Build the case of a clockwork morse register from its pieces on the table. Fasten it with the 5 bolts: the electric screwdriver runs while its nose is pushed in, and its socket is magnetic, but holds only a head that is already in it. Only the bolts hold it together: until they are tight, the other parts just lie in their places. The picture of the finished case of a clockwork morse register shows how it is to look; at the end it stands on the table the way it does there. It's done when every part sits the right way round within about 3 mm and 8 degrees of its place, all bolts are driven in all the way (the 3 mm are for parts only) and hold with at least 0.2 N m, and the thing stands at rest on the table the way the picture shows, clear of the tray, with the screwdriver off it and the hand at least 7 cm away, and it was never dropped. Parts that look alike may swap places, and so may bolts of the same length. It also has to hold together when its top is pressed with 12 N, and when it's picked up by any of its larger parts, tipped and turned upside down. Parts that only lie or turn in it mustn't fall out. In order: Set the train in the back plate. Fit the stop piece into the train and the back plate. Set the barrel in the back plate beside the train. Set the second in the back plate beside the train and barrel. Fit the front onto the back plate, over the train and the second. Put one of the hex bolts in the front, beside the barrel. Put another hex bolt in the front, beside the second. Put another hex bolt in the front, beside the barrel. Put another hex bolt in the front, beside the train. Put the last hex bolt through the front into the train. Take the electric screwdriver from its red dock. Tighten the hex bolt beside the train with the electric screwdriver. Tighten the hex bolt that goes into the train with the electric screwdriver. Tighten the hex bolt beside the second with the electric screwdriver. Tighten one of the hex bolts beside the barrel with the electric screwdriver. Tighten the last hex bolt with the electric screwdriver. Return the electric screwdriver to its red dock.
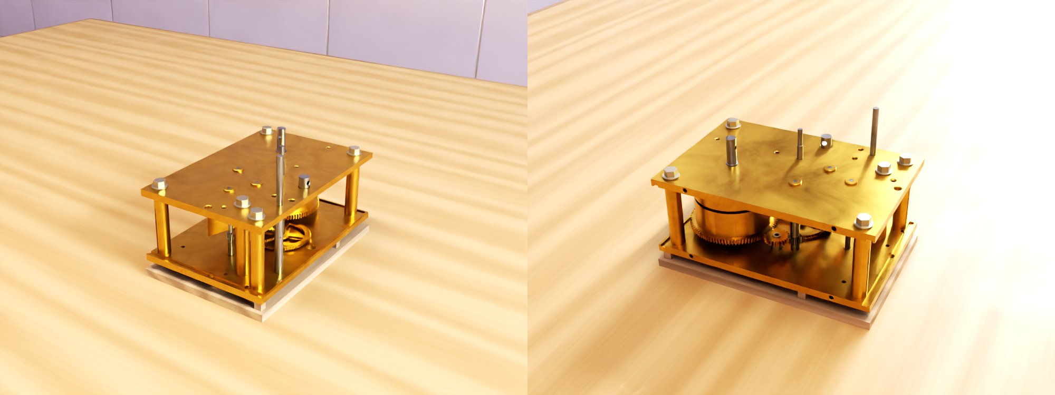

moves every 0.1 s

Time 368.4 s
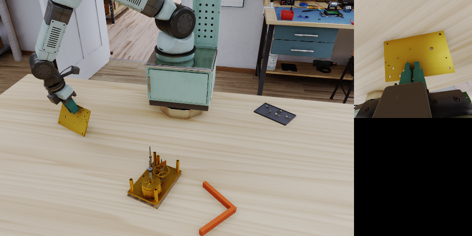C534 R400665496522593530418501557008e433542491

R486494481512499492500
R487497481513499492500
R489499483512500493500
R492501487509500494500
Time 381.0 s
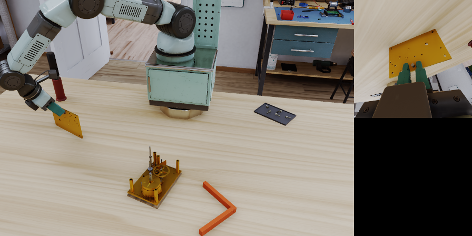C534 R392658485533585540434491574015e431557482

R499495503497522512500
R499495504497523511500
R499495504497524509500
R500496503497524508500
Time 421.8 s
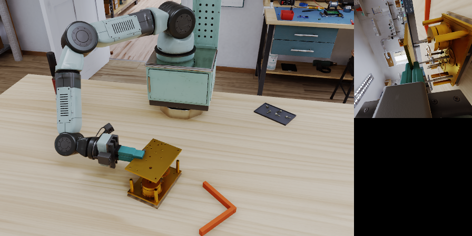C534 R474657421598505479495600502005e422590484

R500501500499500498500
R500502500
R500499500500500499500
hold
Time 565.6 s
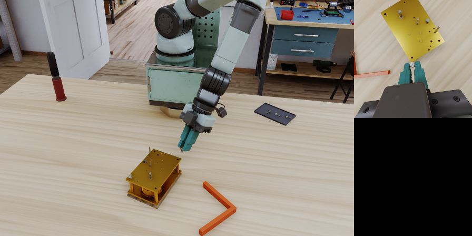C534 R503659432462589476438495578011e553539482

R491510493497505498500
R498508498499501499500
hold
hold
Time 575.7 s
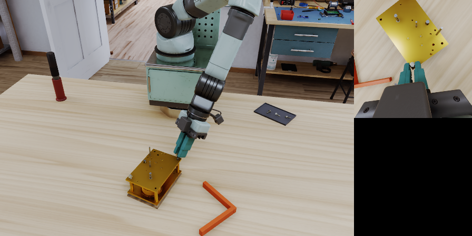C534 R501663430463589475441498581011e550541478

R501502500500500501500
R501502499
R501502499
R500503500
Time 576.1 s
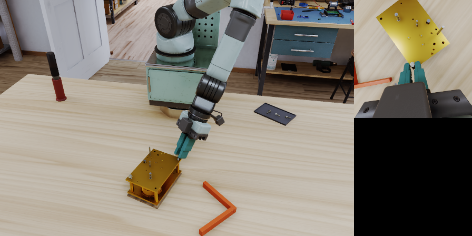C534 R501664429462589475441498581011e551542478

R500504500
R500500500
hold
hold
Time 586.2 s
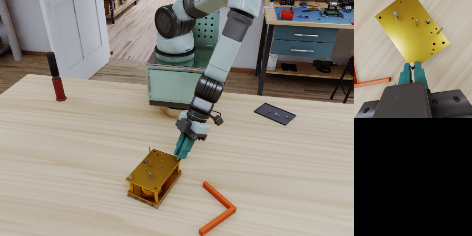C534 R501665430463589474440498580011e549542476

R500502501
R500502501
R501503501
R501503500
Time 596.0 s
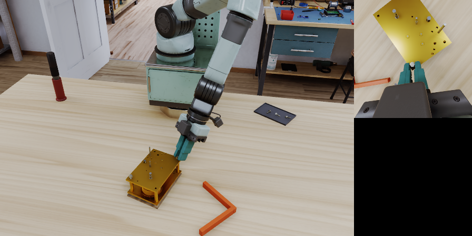C534 R501666430463589474440499580011e549542475

R500500500500501500515
R500500500500501500505
hold
hold
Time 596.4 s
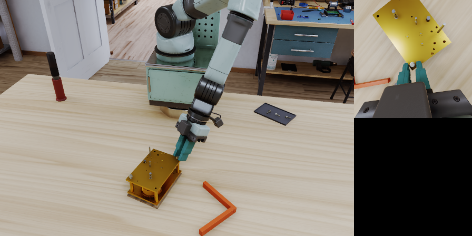C534 R501666430463589475441499581016e549543475

hold
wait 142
R502498501500499500500
R505494504501498500500
R511492508503495500500
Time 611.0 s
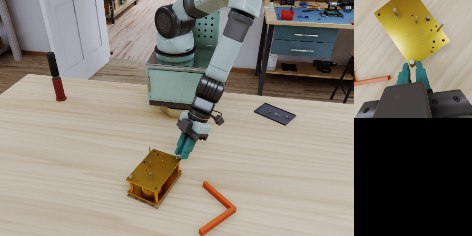C534 R503665431464590475439498579016e549542477

R523496515505490500500
R533500522508486501500
R539503527509483501500
R542505530509482500500
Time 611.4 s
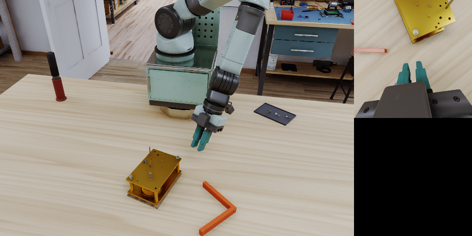C534 R518665441468592478423489563016e556539485

R543506532509482500500
R542505532509482500500
R542505533509481499500
R542504533509481499500
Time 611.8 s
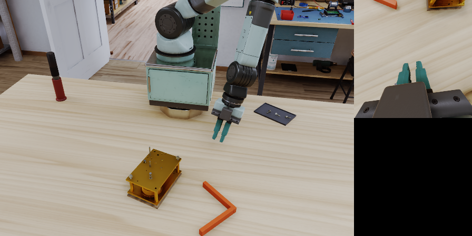C534 R536667456475595482408482536016e562537496

R542505533509481499500
R542506533508481498505
R541505533507481498500
R542504534507481498500
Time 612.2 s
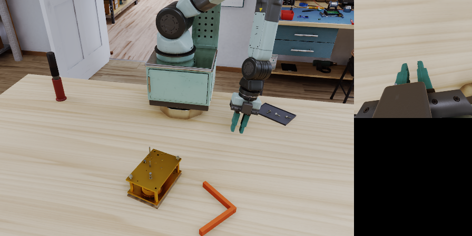C534 R555669471481597487402482506021e566536506

R540505533507481498497
R539506535507481498500
R539506536506480498500
R539505535506480497500
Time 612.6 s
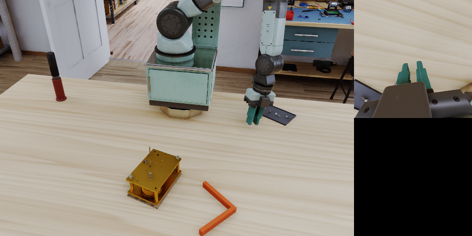C534 R572672486487599491404485475018e569536514

R538506535506480497500
R537507536505480497500
R537506537505481496500
R537504539505481496500
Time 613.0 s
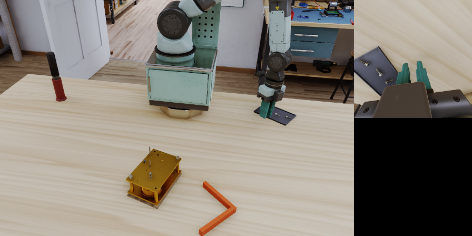C534 R589674502494600496416493446018e572538520

R535504537504480496500
R533506535504482496500
R525510527503486497500
R516512519501491498500
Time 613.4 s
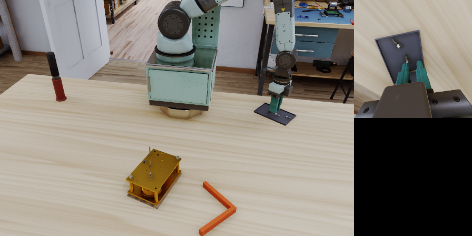C534 R601678516499600500432499427018e575541525

R507511510501496498500
R501509503501498499500
hold
R500501500
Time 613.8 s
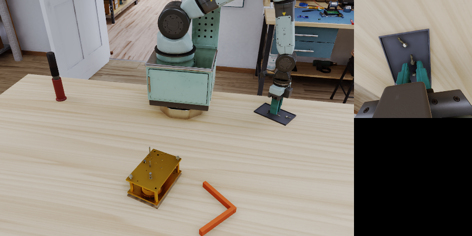C534 R602681518500600501434501425018e577545525

hold
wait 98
R500501500
R500503501
R500504501
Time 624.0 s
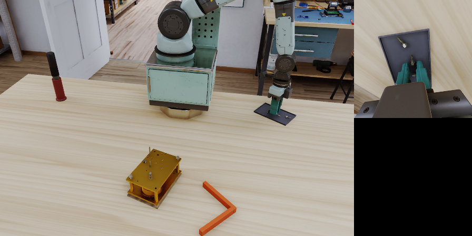C534 R602682518500600501434501425018e578545525

R501504501
R501504500
R500503500
R500502500
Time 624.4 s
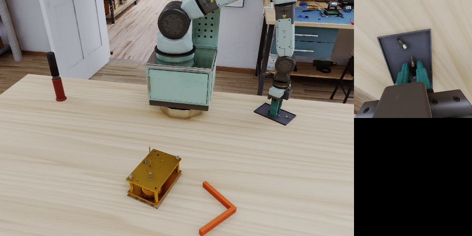C534 R602683518500600501434501425018e578546525

R500502500
R500503500
hold
R500502500
R500500500
hold
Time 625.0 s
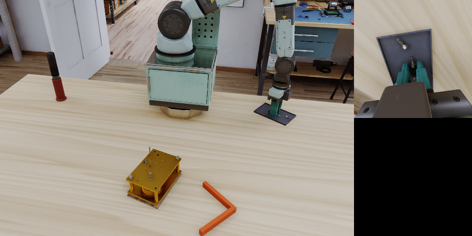C534 R602684518500600501434501425018e579547525

hold
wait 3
R500500500500500500482
hold
hold
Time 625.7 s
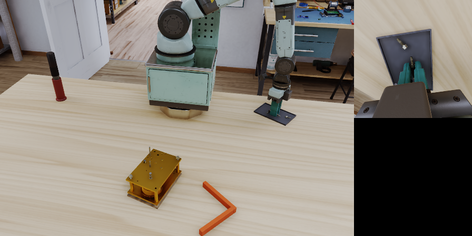C534 R602684518500600501434501425011e579547524

hold
R500499500
R500497500
R500494500
R500491500
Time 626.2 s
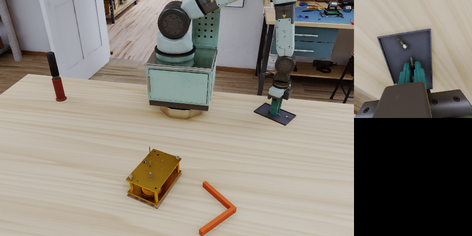C534 R602682518500600501434501425011e578546525

R500488500
R500489500
R500491500
R500494500
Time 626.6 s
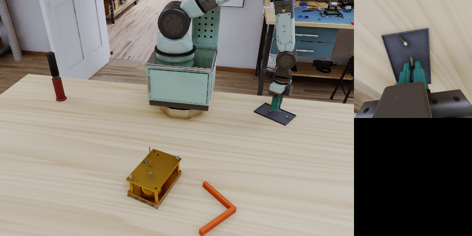C534 R602678518500600501434501425011e576542525

R500497500
hold
hold
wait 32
R497495497500500501500
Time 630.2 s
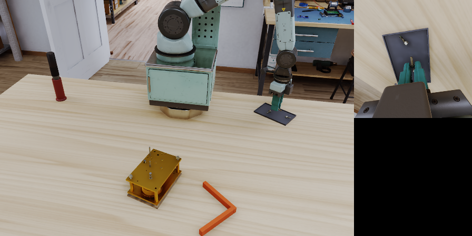C534 R602677518500600501434501425011e576542526

R493490494500499502500
R483489485501498505500
R473491475502497508500
R467495469503496510500
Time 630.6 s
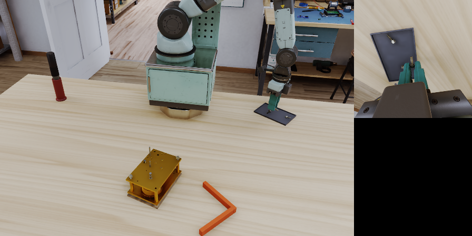C534 R595673511493600502436497423011e572538521

R463497465503496512500
R463497465503495512500
R462495464503495512500
R462495461503495512500
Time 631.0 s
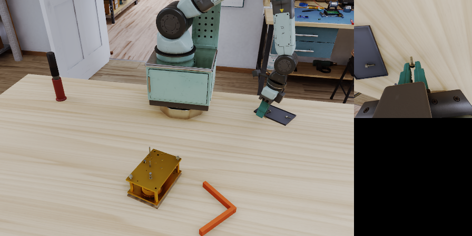C534 R579671496475597506443490419011e569538510

R462496461504495512500
R463496462504496512500
R463494462504496512500
R463494463504495512500
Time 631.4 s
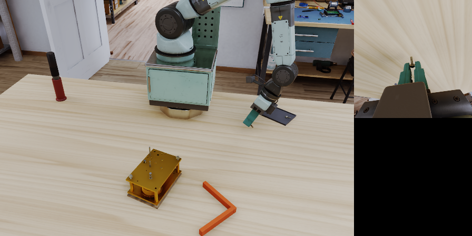C534 R562669479458590510450486414011e567541499

R462494463504495512500
R462495463504496512500e497513481
R460494462505496512500
R462494464505496511500
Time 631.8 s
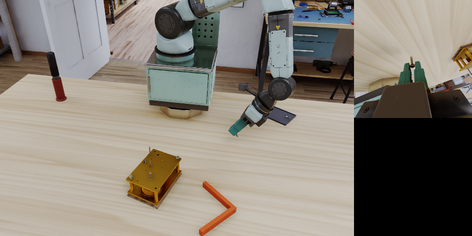C534 R545666463442580513459484410011e564546489

R462494463505496511500
R462494463505496512500
R463493462506496512500
R463493463506497511500
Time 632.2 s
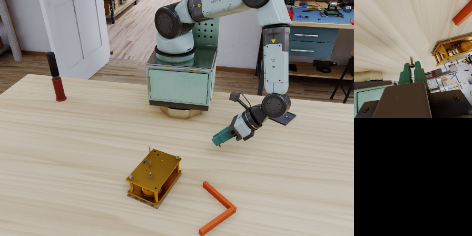C534 R529663446428568515467486407011e561554479

R463494463505497511500e493523480
R463494463505497511500
R463493463506497512500
R463493463506497511500
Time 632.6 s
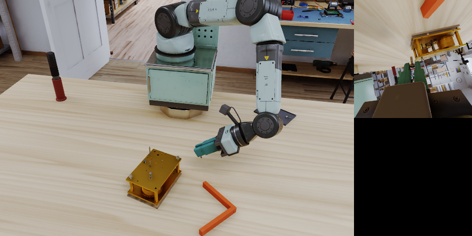C534 R512660430417553518473490404011e556565469

R461493462506497511500
R462493463506497511500
R463493463507497511500
R464493463507498511500
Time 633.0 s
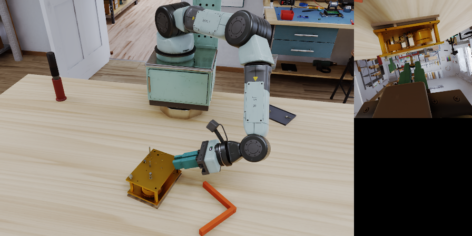C534 R495657413409537519478496403011e548578459

R465494465506498511500
R472500473505498509500
R479506480504499507500
R489509489
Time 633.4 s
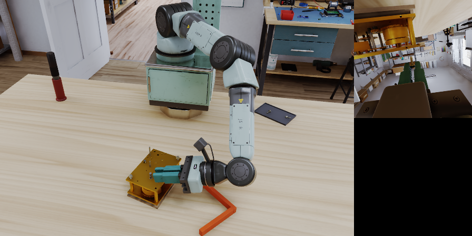C534 R483657400405522520479501402011e538593453

R495509496
R499506499500499500500
hold
hold
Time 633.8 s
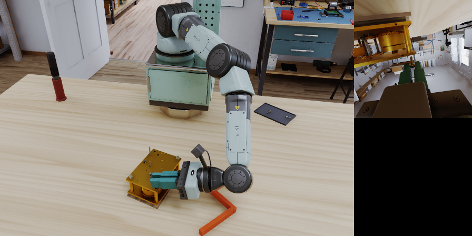C534 R482659399404521520480501402011e536597452

hold
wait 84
R501501500
R501502499
hold
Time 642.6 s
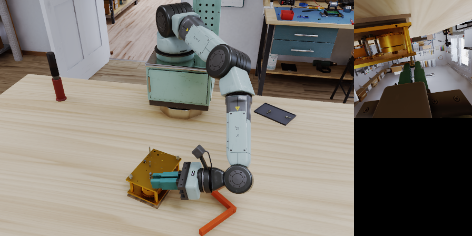C534 R482660399404521520480501402011e536597452

R500501500
R500502501
R500503501
R500503500
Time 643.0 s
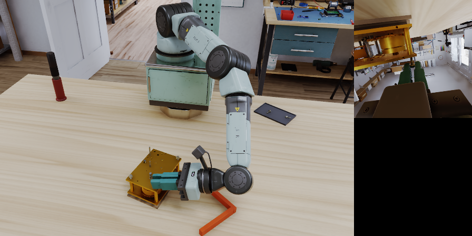C534 R482660399404521520480501402011e536598452

R500504500
R500500500500500500500
hold
hold
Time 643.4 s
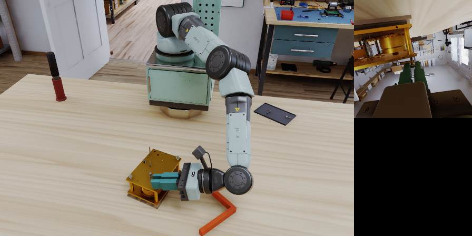C534 R482660399404521520480501402011e536598452

hold
hold
hold
hold
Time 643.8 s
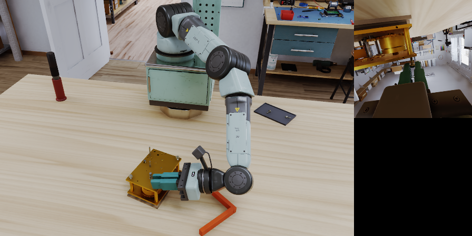C534 R482660399404521520480501402011e536598452

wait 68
R499499500
hold
hold
R500501500
R500502500501500500500
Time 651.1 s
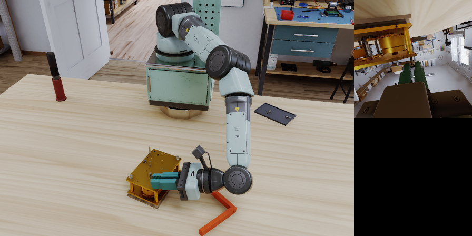C534 R482660399404521520480501402011e536598452

R500503500
R500503501
R499504501
R500500500
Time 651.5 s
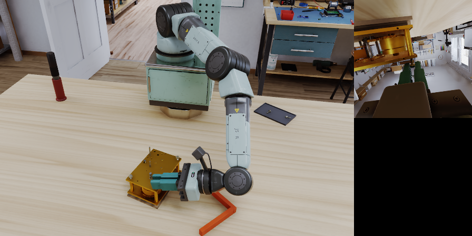C534 R482661399404521520480502402011e536599452

hold
hold
hold
hold
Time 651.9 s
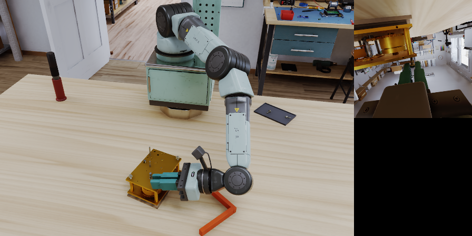C534 R482660399404521520480502402011e536598452

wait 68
R499499500
hold
hold
hold
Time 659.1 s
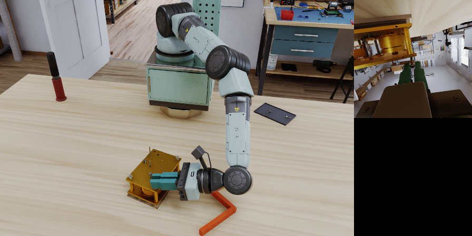C534 R482660399404521520480502402011e536598452

R500502500
R500503500
R500503501
R500505501
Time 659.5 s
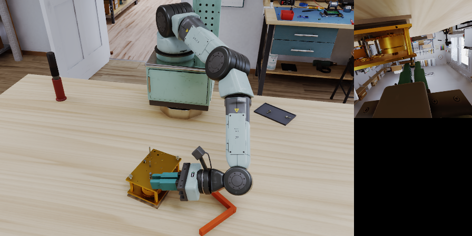C534 R482660399404520520480501402011e536599452

R500506501
R500500500
R500500500500500499500
hold
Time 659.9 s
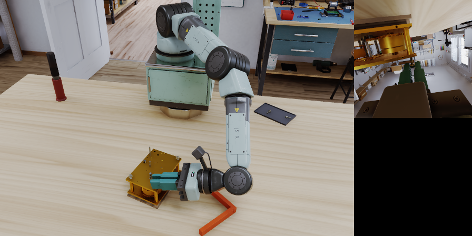C534 R482660399404520520480501402011e536598452

hold
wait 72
R500500501
R500499501
R500498501501500500500
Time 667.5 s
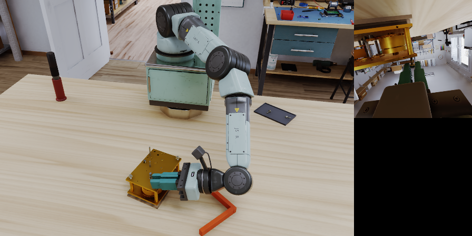C534 R482660399404520520480501402011e536598452

R500499500
R500501500
R501502500
R501503500
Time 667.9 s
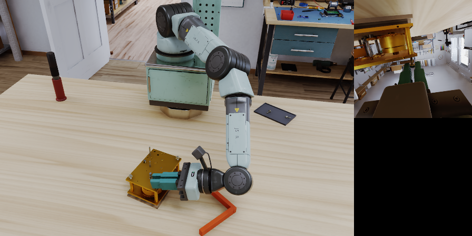C534 R482660399404520520480502402011e536599452

R500503500
R500503501
R500502501
R500502501
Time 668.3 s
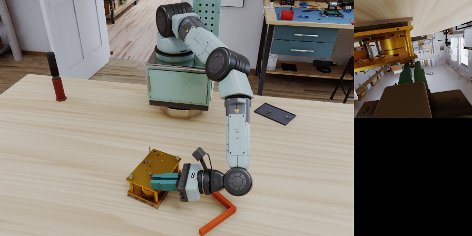C534 R482661399404520520480502402011e536599452

R500503501
R500503500
R500503500
R500503501
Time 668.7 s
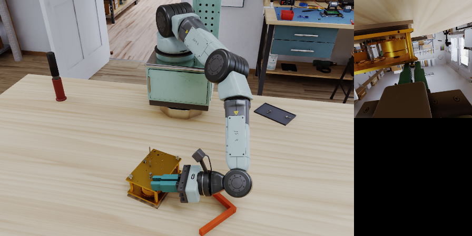C534 R482662399404520520480502402011e535601452

hold
hold
hold
hold
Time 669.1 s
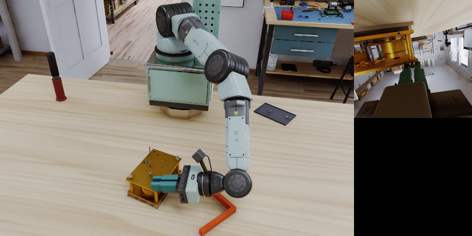C534 R482663399404520520480502402011e535601452

hold
hold
hold
hold
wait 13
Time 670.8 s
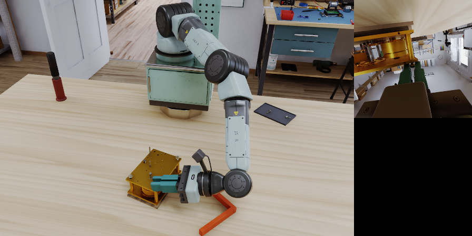C534 R482663399404520520480502402011e535601452

hold
hold
hold
hold
